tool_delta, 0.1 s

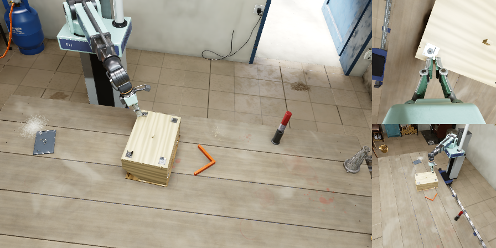R -139 1161 1065, 34 94 -5, 25 -14 -96, 6. Base. Camera 1339, 6 75 65, 100 -8 0

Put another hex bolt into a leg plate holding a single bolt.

R500499502500500500494
